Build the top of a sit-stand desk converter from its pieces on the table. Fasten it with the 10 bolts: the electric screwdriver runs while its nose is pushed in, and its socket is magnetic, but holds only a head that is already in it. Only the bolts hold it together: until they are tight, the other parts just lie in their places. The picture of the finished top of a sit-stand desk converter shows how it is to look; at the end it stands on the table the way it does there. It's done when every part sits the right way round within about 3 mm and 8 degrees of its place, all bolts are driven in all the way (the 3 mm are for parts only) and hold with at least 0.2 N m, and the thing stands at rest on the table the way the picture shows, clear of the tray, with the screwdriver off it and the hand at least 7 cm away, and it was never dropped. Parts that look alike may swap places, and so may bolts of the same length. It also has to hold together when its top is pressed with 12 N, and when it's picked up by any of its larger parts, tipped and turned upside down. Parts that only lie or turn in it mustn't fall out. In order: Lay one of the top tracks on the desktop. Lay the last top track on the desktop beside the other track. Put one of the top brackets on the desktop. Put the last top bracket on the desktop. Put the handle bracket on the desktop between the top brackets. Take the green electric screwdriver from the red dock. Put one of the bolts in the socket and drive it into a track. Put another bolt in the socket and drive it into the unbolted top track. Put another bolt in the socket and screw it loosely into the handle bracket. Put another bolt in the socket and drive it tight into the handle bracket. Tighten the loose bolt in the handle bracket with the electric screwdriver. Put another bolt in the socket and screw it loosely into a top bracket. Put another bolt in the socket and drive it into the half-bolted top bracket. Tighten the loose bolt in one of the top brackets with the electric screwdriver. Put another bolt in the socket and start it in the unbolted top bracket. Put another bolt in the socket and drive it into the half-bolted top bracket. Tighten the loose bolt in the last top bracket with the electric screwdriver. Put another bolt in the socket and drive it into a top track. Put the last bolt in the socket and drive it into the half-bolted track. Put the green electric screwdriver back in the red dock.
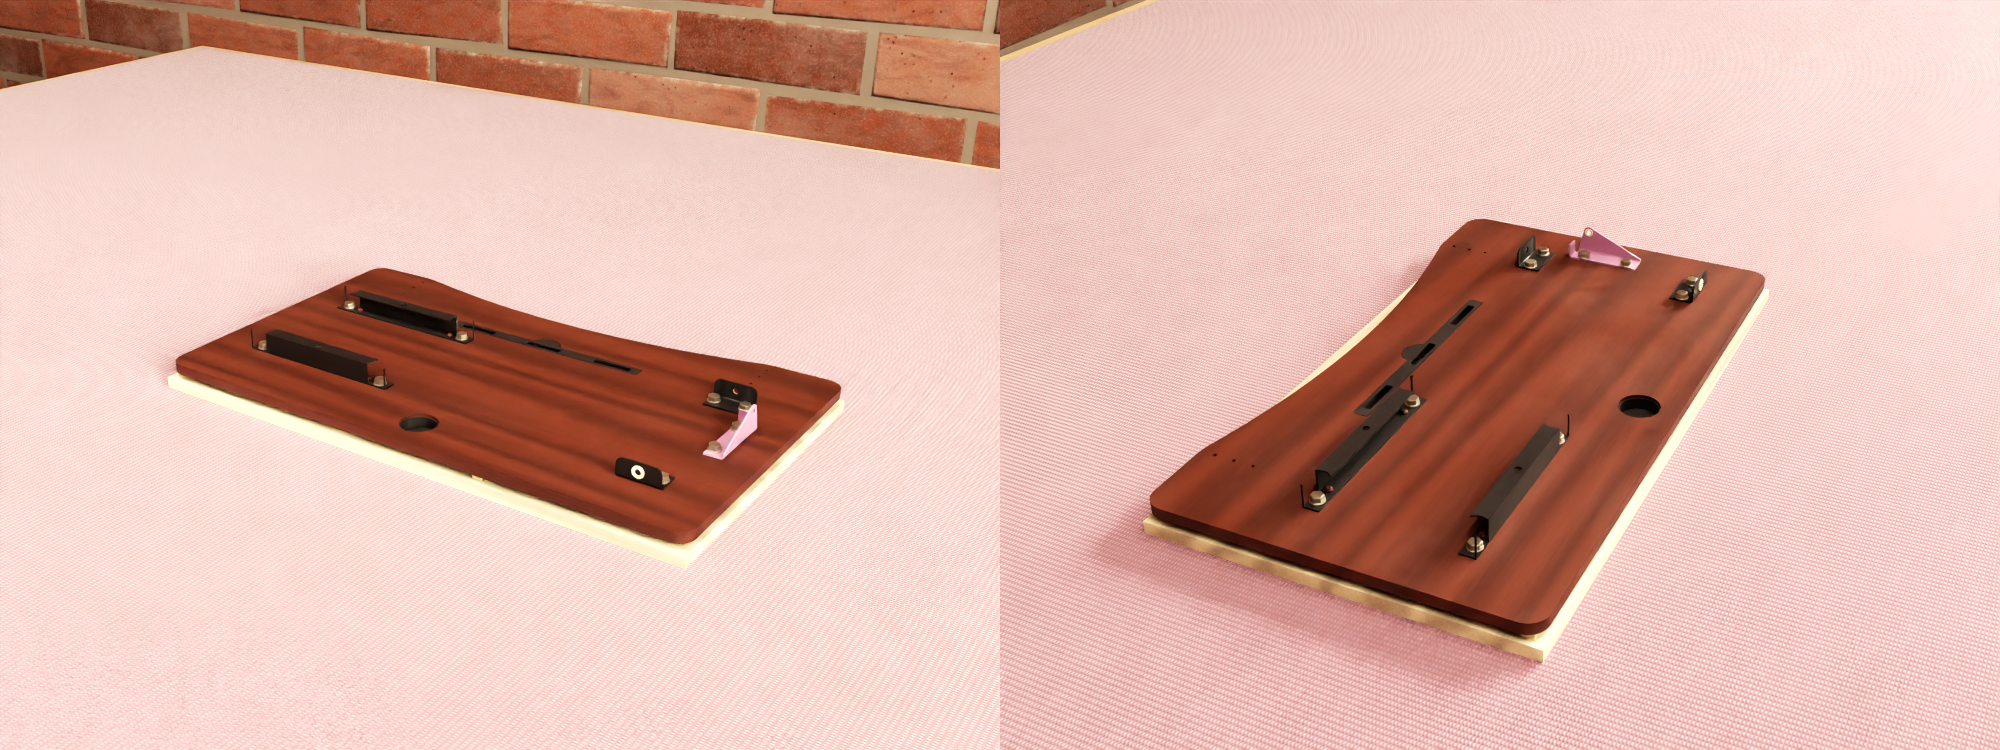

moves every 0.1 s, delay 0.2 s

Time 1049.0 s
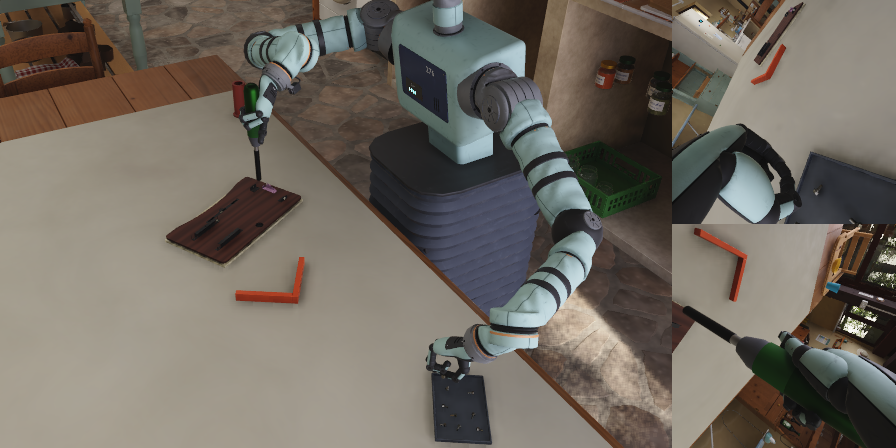C537 R448672570413549495516518403000t556580566i517531573m504522558e456668659 L550738458492599493586503450000t514467590i516456591m506463559e614692505

R504498498 L488490520496502506500
R504497498 L487490520496502506500t501499500
R504497498 L486491520495501506500
R505498497 L486491521495501506500
R506498497 L486492522495502506500
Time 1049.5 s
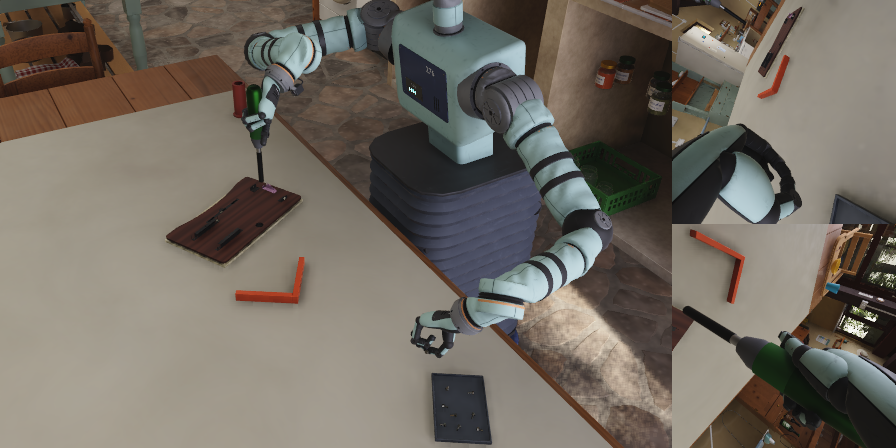C537 R450672568413549495516518403000t556580566i517531573m504522558e456668656 L543734468481597485584508446000t515467590i516456591m506463559e621695509

R506498496500499500500 L486493522495502506500
R505498496 L486494522494502506500
R505498496 L485495523494502506500
R505498496 L485496524494502506500
R505498496 L485497523494502506500
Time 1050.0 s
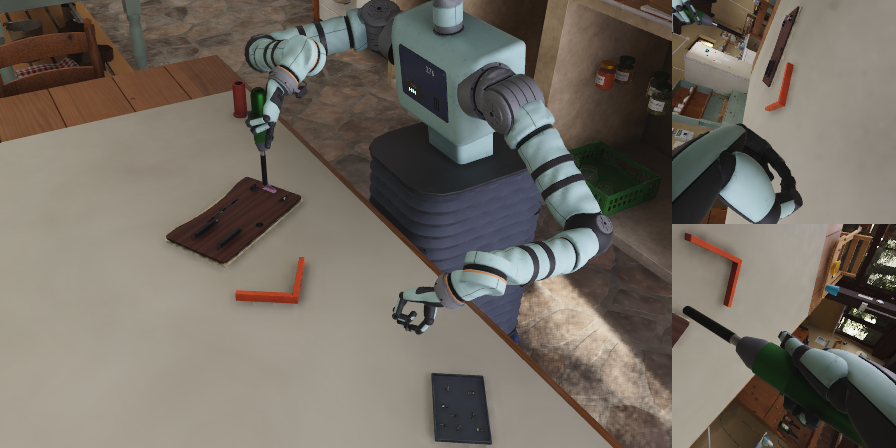C537 R453672566413549494517518403000t556580566i517531573m504522558e457668653 L534730479470592475582511443000t515467591i516456591m506463559e624700514

R505498496 L485498523495502506500
R506498495 L485498524495502506500
R506498495 L485497524494501506500i500501500e494518513
R505498495 L485497523494501506500
R505498495 L485498523494502506500
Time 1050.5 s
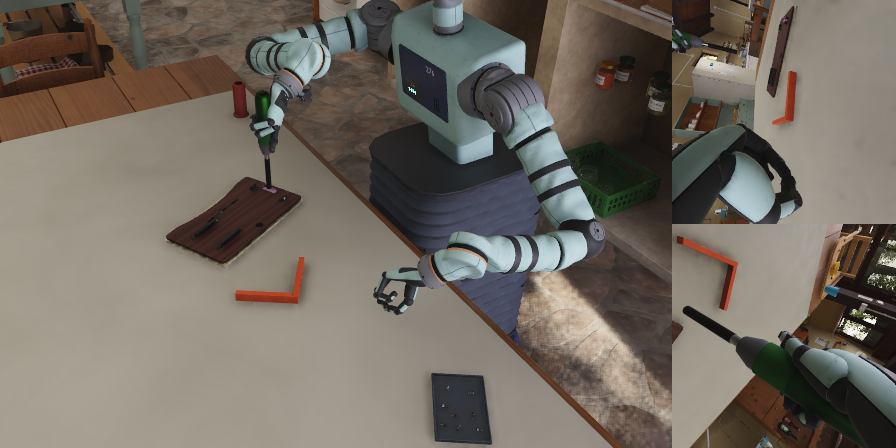C537 R455673562413549494517518403000t556580566i517531573m504522558e458667649 L525730491460585466578513439000t515467591i516456591m506463559e623707520

R506498495 L485498523494502506500t499499499
R506498496 L485498524494502506500
R505498496 L485497524494502506500e489517517
R505499496 L484497524494501506500
R505499496 L484497524493501506500
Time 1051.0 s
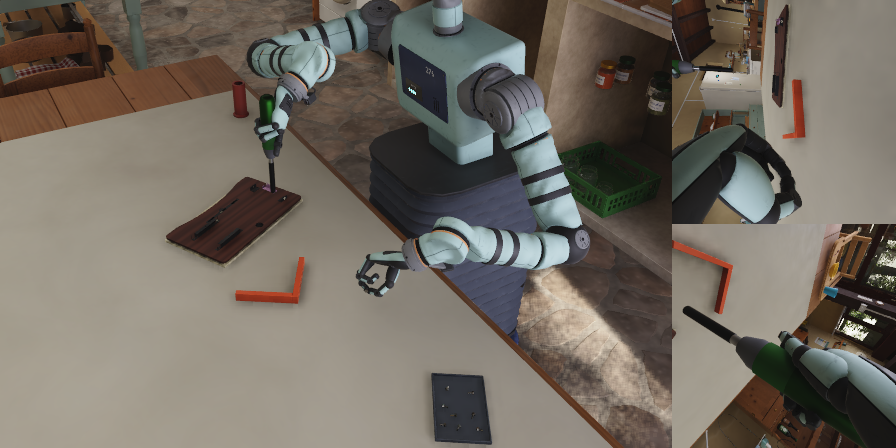C537 R457673559413549494517518403000t556580566i517531573m504522558e459667645 L516729503450576458575514435000t515467590i516456592m506463559e620716528

R504498496 L484498524493501506500
R504498497 L484498525493501506500
R504498497 L484498525493502506500e486515522
R503498497 L484498525493502506500
R503498498 L484497525493501506500
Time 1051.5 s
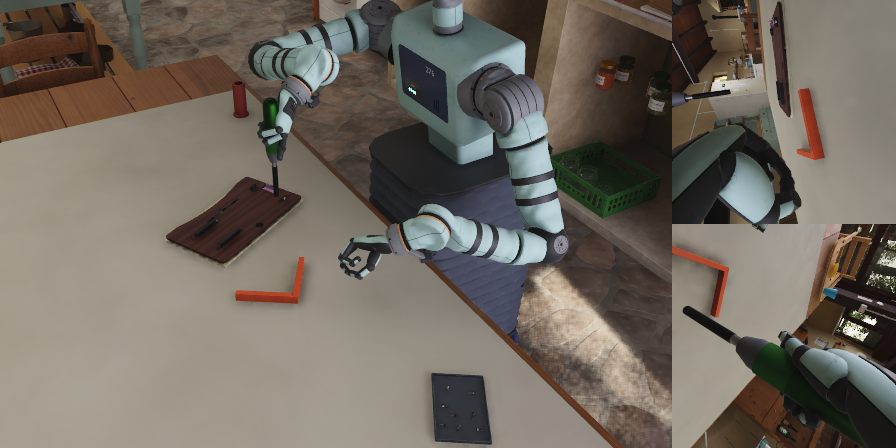C537 R459673556413549494517518403000t556580566i517531573m504522558e461667642 L506729515441563450572514432000t514466590i516456592m506463559e614725538

R504498498 L483497525493501506500
R503498498 L483498526493501506500
R503499499 L483498526493501506500
R503499499 L483498526493501506500e487507524
R502498499 L484497525493501506500e489505517
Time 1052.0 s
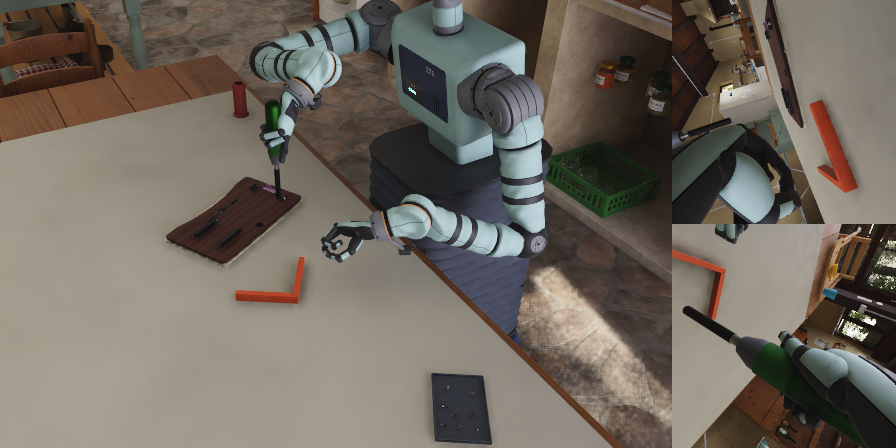C537 R461673553413549494517518403000t556580566i517531573m504522558e461667639 L496728529434549443570512429000t514466590i516456592m506464559e607732551

R502498499 L484496525493501506500e492502506
R503498499 L484497526493501506500e492501500
R503498499 L483497526493501506500e491501499
L483496525493501506500e488502500
R502498500 L483496525493501506500e486502501
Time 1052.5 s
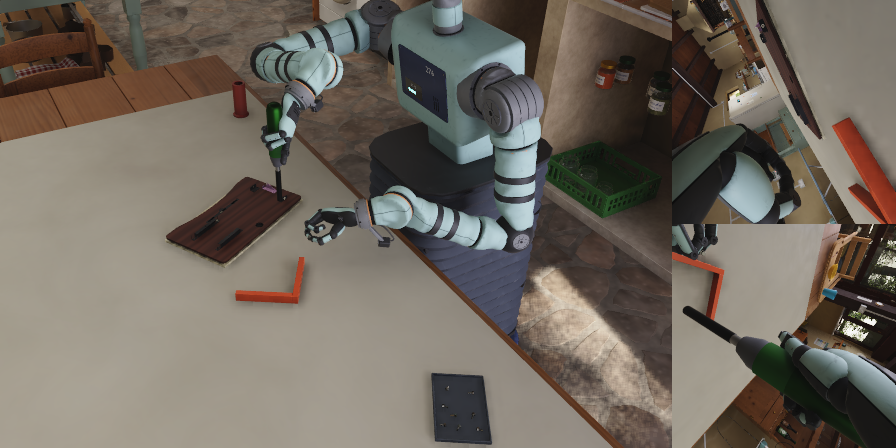C537 R461674552413549494517518403000t556580566i517531573m504522558e462667638 L486727542429533439568510427000t514466590i516456591m506464559e602734559

L482495525492501506500e484502504
L481494523492501506500
R501498501 L481494521493501506500
L482494517494501505500
L484493512495501503500
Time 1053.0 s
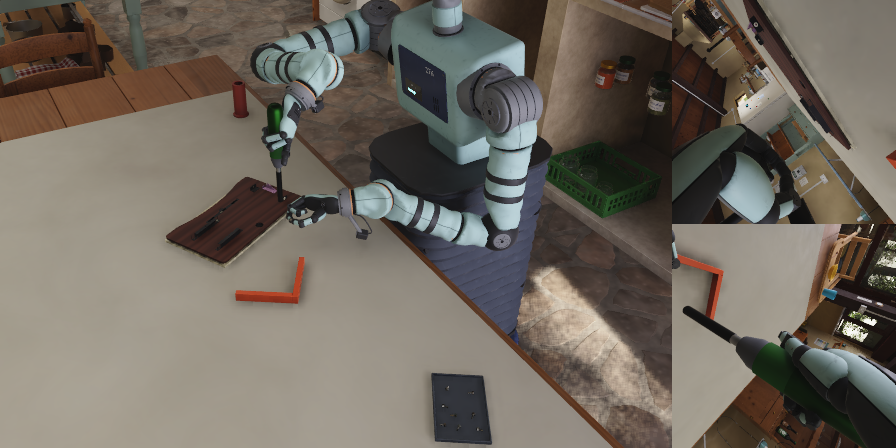C537 R462674552413549494517518403000t556580566i517531573m504522558e462667638 L476724554425516436566507425000t514466590i516457591m506464559e594735562

R502498500 L487493507497500502500
L491494503498500502500
L495496500
L498497499
hold
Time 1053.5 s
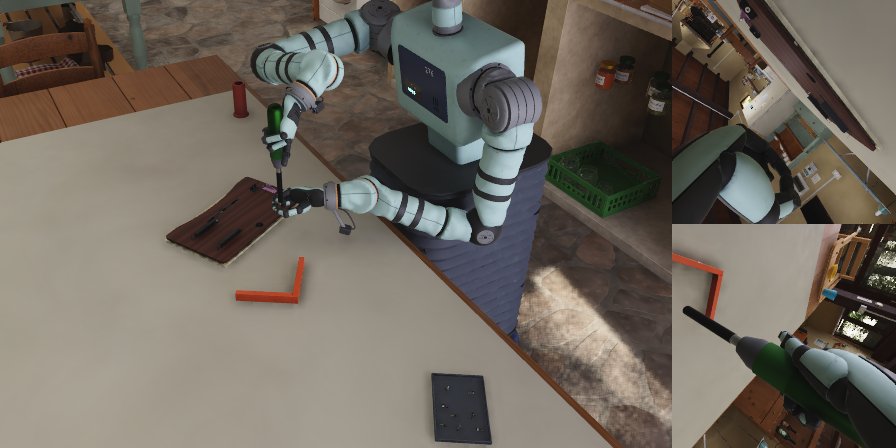C537 R462674552413549494517518403000t556580566i517531573m504522558e462667637 L468721559424507435565505424000t514466590i516457591m506464559e586735567

L500498500
hold
hold
hold
hold
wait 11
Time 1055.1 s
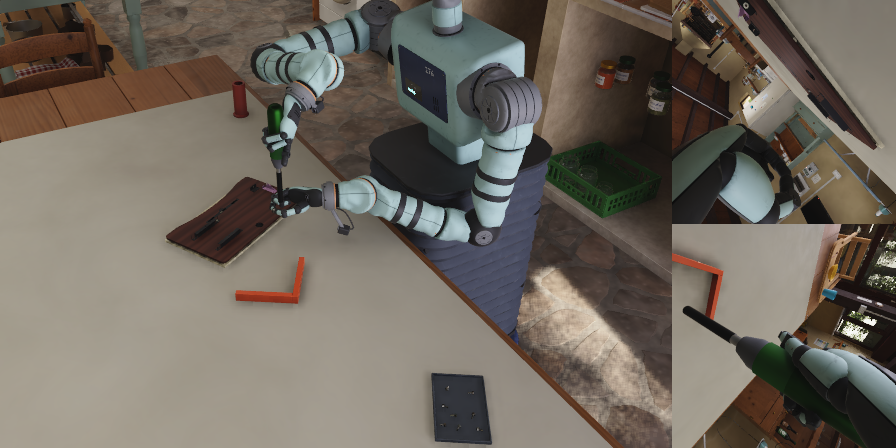C537 R462674552413549494517518403000t556580566i517531573m504522558e462667637 L467721558424507436565505424000t514466590i516457591m506464559e585735566

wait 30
R500498502
R499498504
R498499506
R497501507
R496502508
R495503509
R496504508
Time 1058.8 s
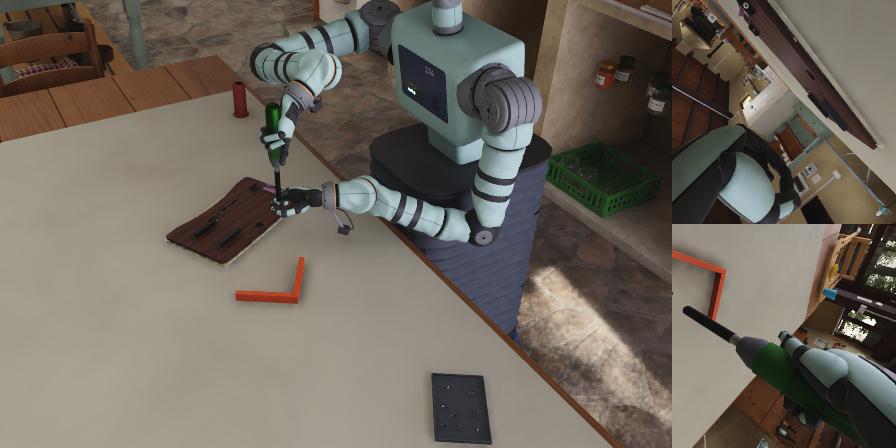C537 R460675553413549494517518403000t556580566i517531573m504522558e462668640 L467721558424507436565505424000t514466590i516457591m506464559e585735566

R497504508
R497503506
R499502504
R500501503
R501500501
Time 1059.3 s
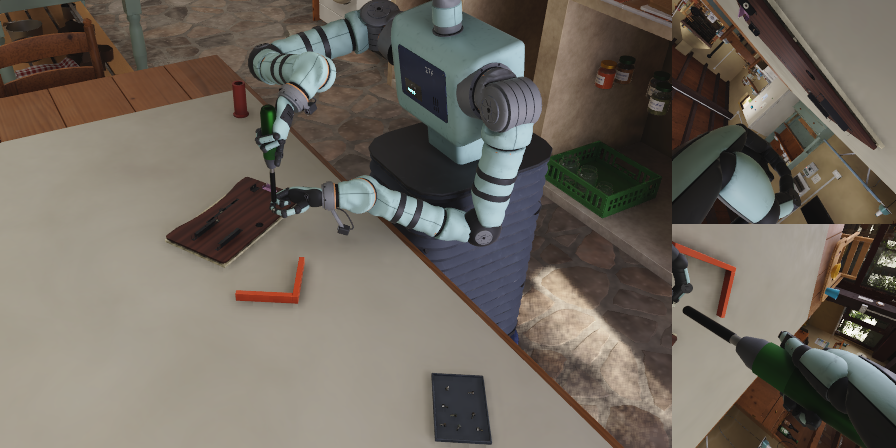C537 R457678557413549494517518403000t556580566i517531573m504522558e460670644 L467721558424507436565505424000t514466590i516457591m506464559e585735566

R501499501
hold
hold
hold
hold
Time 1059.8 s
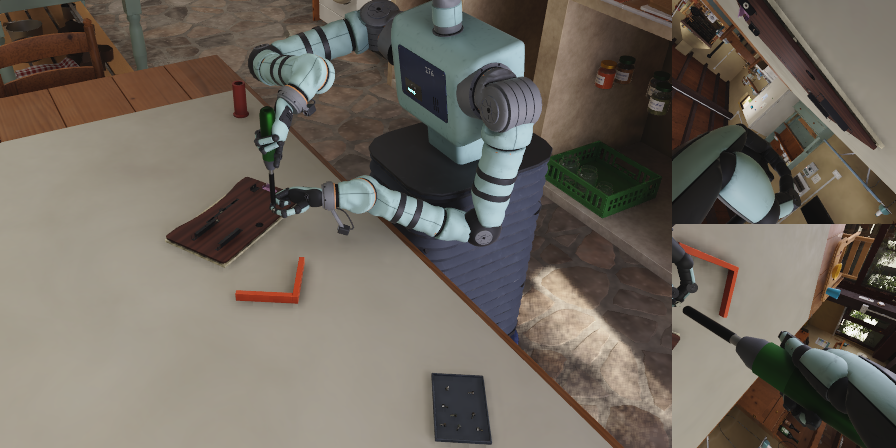C537 R457679558413549494517518403000t556580566i517531573m504522558e460671645 L467721558424507436565505424000t514466590i516457591m506464559e585735566

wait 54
R501499500
R501501501
R501503501
R501503501
R501503501
R501502501
R501501500 L501498501
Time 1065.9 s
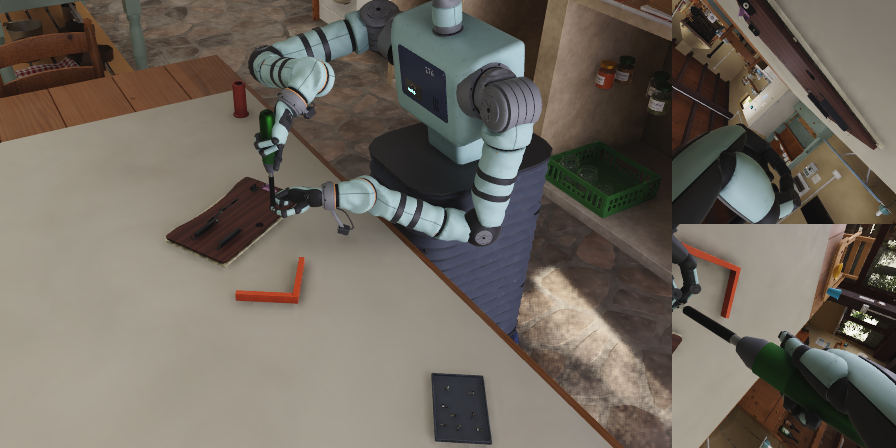C537 R457681558413549494517518403000t556580566i517531573m504522558e460672645 L467721558424507436565505424000t514466590i516457591m506464559e585735566

R501501500
hold
R502499501
R502499501
hold
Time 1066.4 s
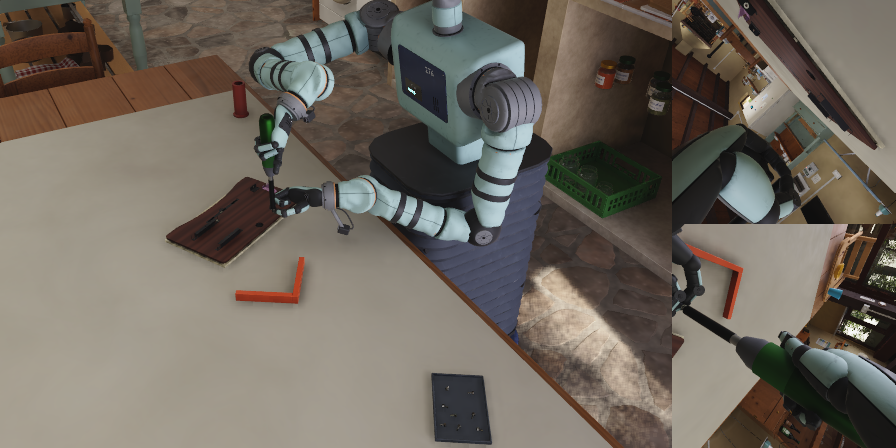C537 R457683558413549494517518403000t556580566i517531573m504522558e460673646 L467721558424507436565505424000t514466590i516457591m506464559e585735566

R502498501 L501498500
R502498502
R502499502
R502498502500501499500
R501498502500502499500
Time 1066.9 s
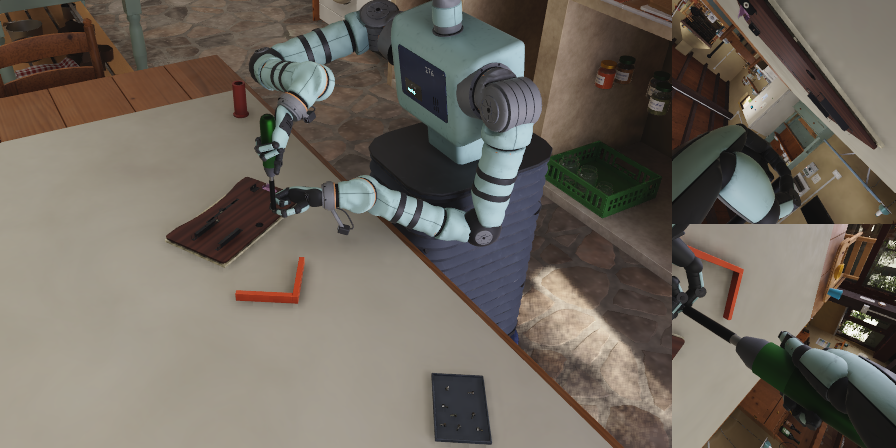C537 R457683558413549494517518403000t556580566i517531573m504522558e460674646 L467721558424507436565505424000t514466590i516457591m506464559e585735566

R501498502500504500500
R502498502500505500500
R502498502500506500500
R501498502500507500500
R501498502500508500500
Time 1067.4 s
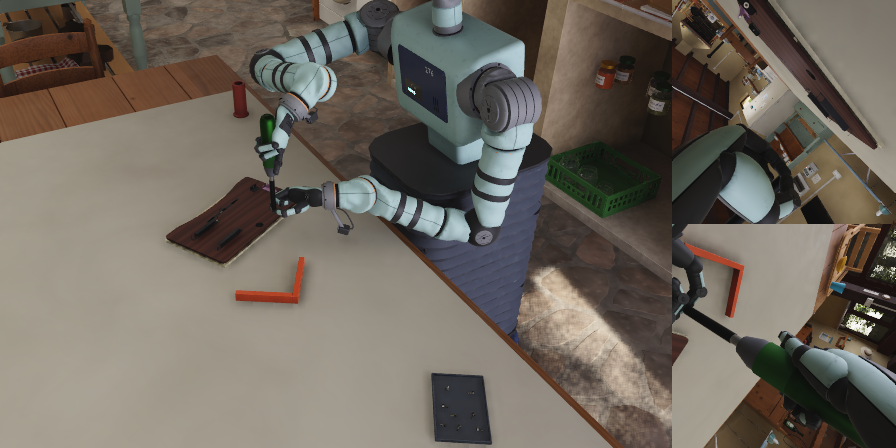C537 R457683559413549498512518402000t556580566i517531573m504521558e461674645 L467721558424507436565505424000t514466590i516457591m506464559e585735566

R502499502500508499500e503498492
R501499503501507499500
R501498503501506500500
R501498502500506500500
R501498502500505500500
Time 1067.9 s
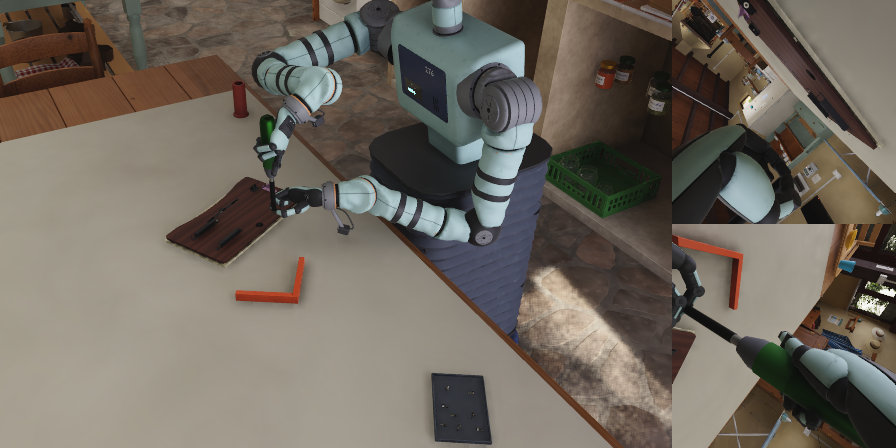C537 R457684560414549511498518402000t556580566i517531573m504521558e462674641 L467721558424507436565505424000t515466590i516456592m506464559e585735566

R501498502500504500500
R502498501500503500500
R502499501
Li500501499
L501498501
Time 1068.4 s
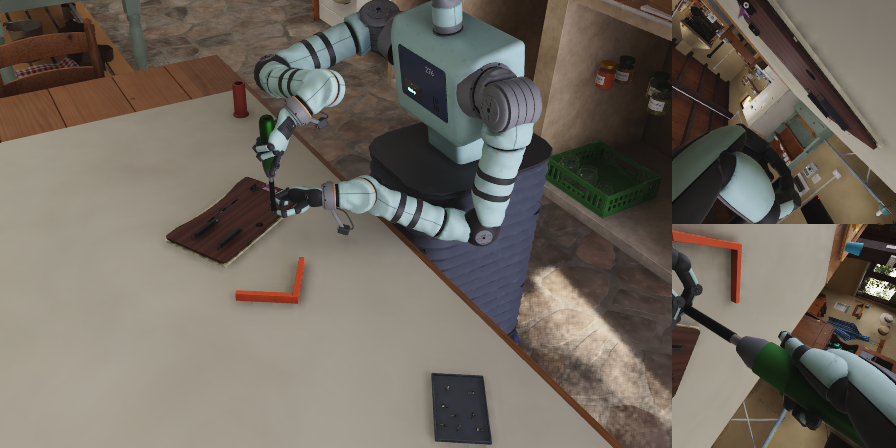C537 R457684561415549518489518402000t556580566i517531573m504521558e464675638 L467721558424507436565505424000t515466590i516456592m506464559e585735566

hold
R501498501
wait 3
R501497501
R501496501
R501495501
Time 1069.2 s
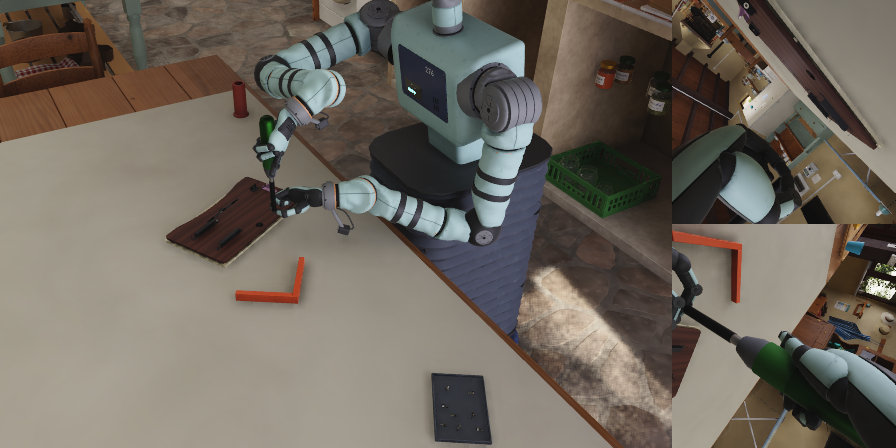C537 R457684561415549518489518402000t556580566i517531573m504521558e464675638 L467721558424507436565505424000t515466590i516456591m506464559e585735566

R502494501
R502493501 Lt500499500
R501492501
R501492501
R501492501 Li500501500
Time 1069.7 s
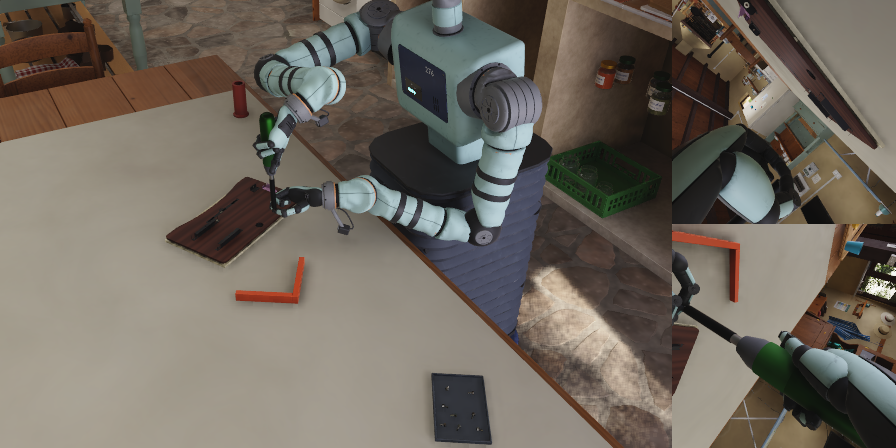C537 R457682561415549518489518402000t556580566i517531573m504521558e464674637 L467721558424507436565505424000t514466590i516456591m506464559e585735566

R501492501 L501499501
R501494501
R502495501
hold
hold
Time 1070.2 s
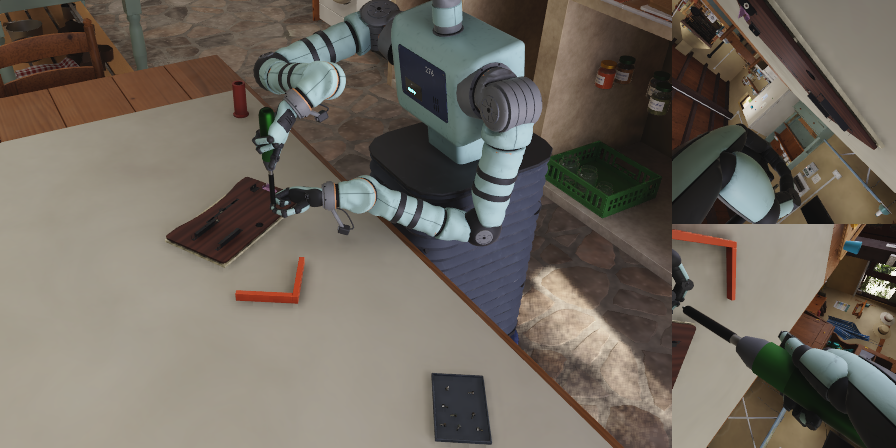C537 R457679561415549519489518402000t556580566i517531573m504521558e464673637 L467721558424507436565505424000t514466590i516457591m506464559e585735566

hold
hold
hold
hold
hold
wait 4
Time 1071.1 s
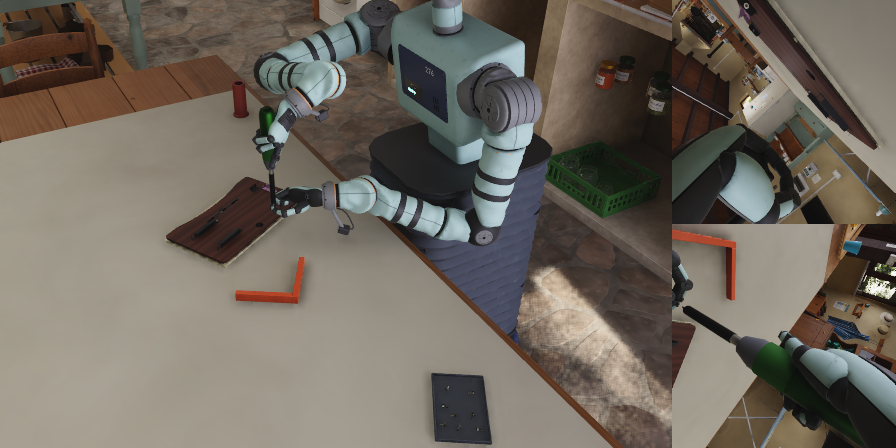C537 R457679561415549519489518402000t556580566i517531573m504521558e464673637 L467721558424507436565505424000t514466590i516457591m506464559e585735566

hold
hold
hold
hold
hold
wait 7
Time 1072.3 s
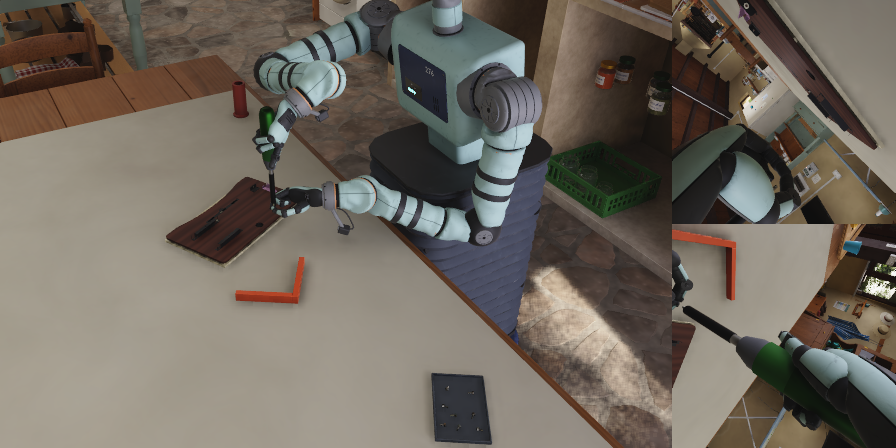C537 R457679561415549519489518402000t556580566i517531573m504521558e464673637 L467721558424507436565505424000t514466590i516457591m506464559e585735566

hold
hold
hold
hold
hold
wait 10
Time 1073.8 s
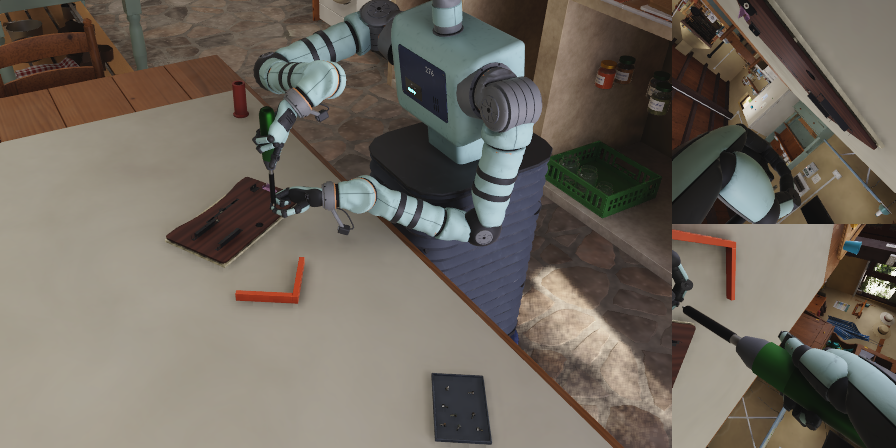C537 R457679561415549519489518402000t556580566i517531573m504521558e464673637 L467721558424507436565505424000t514466590i516457591m506464559e585735566

hold
hold
hold
hold
hold
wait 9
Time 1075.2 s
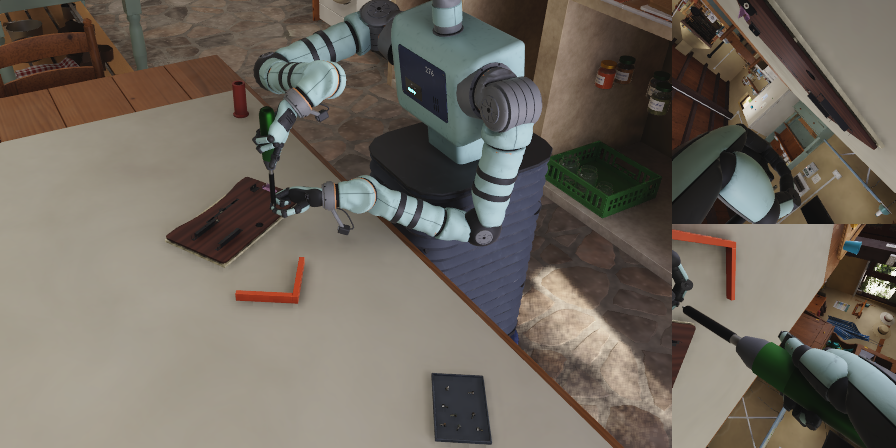C537 R457679561415549519489518402000t556580566i517531573m504521558e464673637 L467721558424507436565505424000t514466590i516457591m506464559e585735566

hold
hold
hold
hold
hold
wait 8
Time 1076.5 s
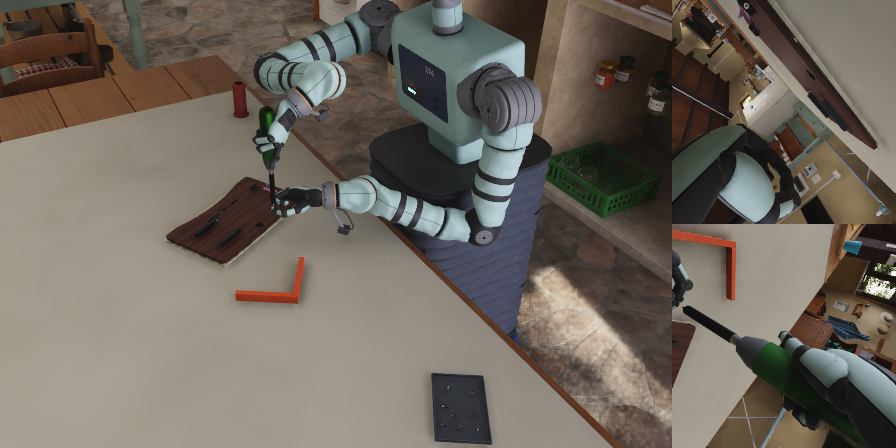C537 R457679561415549519489518402000t556580566i517531573m504521558e464673637 L467721558424507436565505424000t514466590i516457591m506464559e585735566

hold
L502498501
L508496502t500502500i500498500m499500501
R501497501 L515494501t500505500i499494500m499500502
L523492498502500500500t500507500i499492500
R501497501 L530491493505500501500m500500502
L533491483507500501500m500500502
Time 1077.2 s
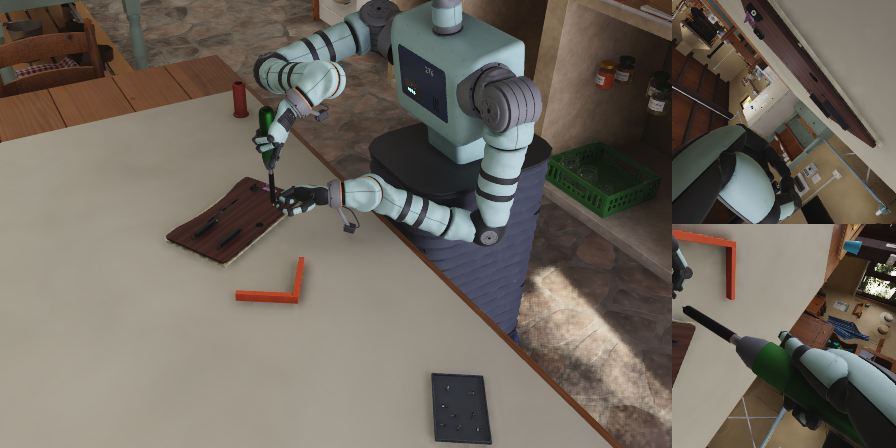C537 R457679561415549519489518402000t556580566i517531573m504521558e464673637 L472720558424508436565505424000t514469590i516453591m505464560e588735566

R500498502 L532491473510500501500
R499498502500499500500 L530493465513501502500
R498498502 L527494461514501502500
R498499502500499500500 L526494460514500502500
R498500503500499499500 L526494460514500502500
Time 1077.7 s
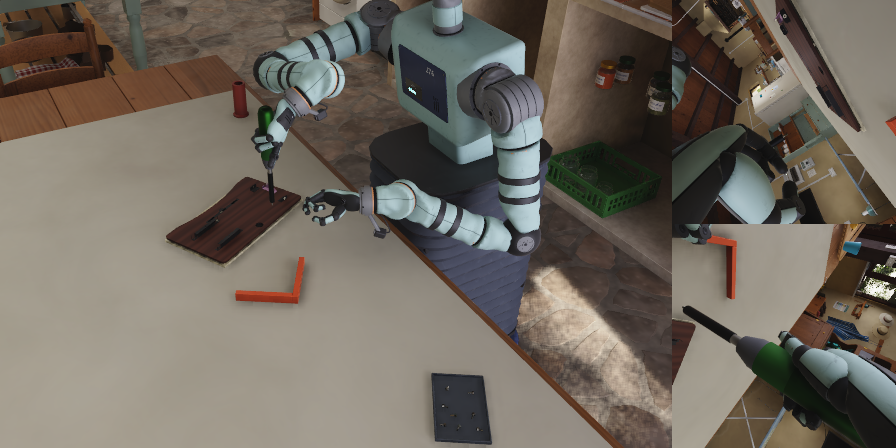C537 R456679561414548518490518402000t556580566i517531573m504521558e463673638 L489716545423518439563521426004t514473590i515449591m505464562e605733555

R497500504500499499500 L526493460514500502500
R495500505500498500500 L526492461514500501500
R495502505 L523488464514499501500
R494502505499498499500 L518482469514499501500
R493503506499498499500 L512474477514499501500
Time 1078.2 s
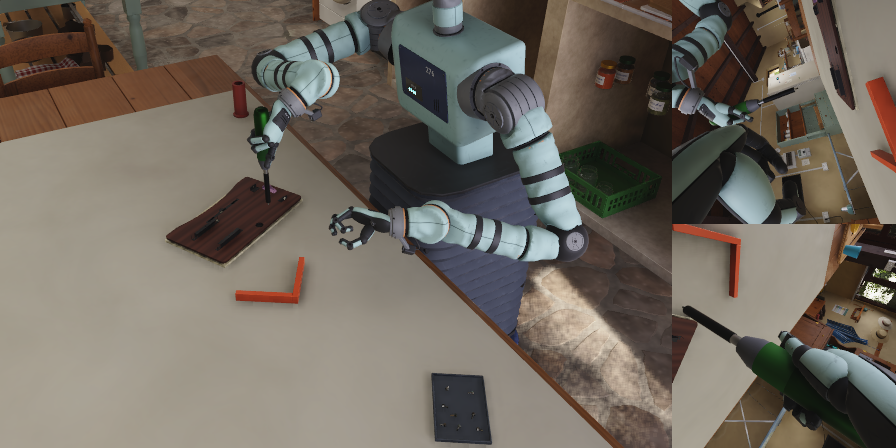C537 R454680562414548516493519402000t556580566i517531573m504521558e462673641 L503714523422533447562542434004t514473590i515448591m505464562e622720534

R492503506500498500500 L507465484514498501500e501488487
R492504507500498500500 L502457490515498500500
R492506507500498499500 L499451493514498500500
R491506506500497499500 L498450494514497500500
R490506506 L497450495514497500500e476496482
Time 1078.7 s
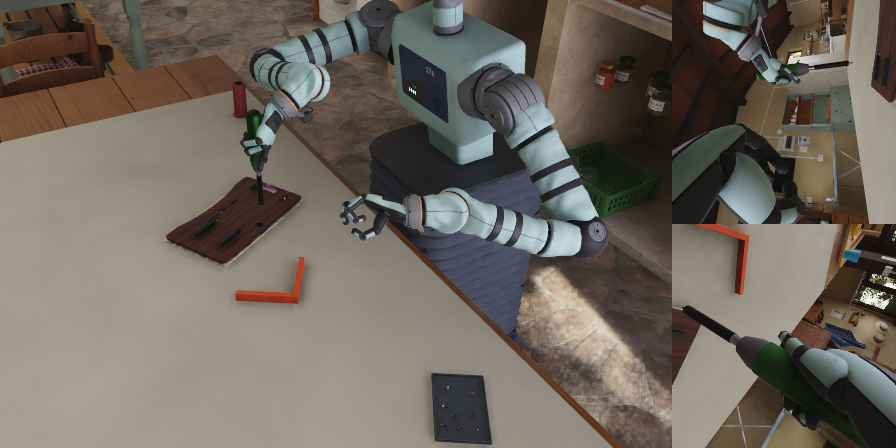C537 R449683565413549512496518402000t556580566i517531573m504521558e460674646 L507696513423546457563559450004t514473590i515448591m505464562e626709523

R490507507499498500500 L497450495514498501500
R491507508499497500500 L498449494514498500500
R491507508500497500500 L498449494514497500500
R491508507500498499500 L498450495515497500500
R492508506500498499500 L497451495515497499500e480465475
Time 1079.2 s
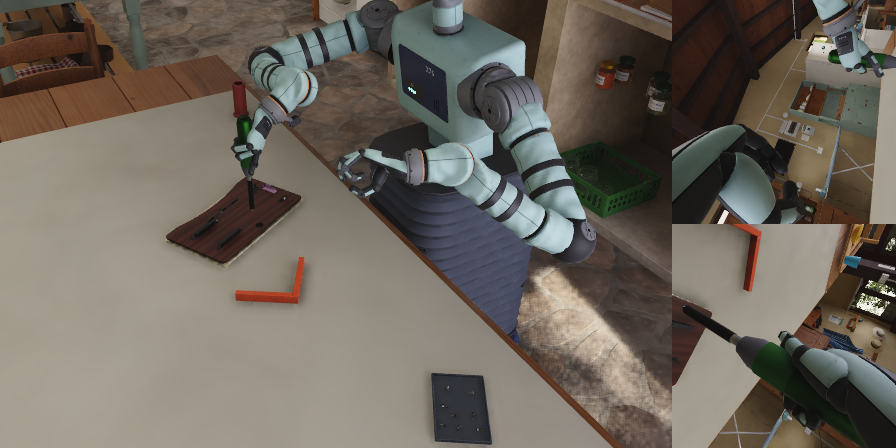C537 R443688568413549508501518402000t556580566i517531573m504521558e459676654 L506669509425558468566570471004t514473590i515448591m505464562e615701511

R493507506500498500500 L497455497514497499500
R493507506500498500500 L495468501514496499500
R494506505500498499500 L492484505514496499500
R494505505500498499500 L488503511514497499500
R495505505 L485519516514497498500
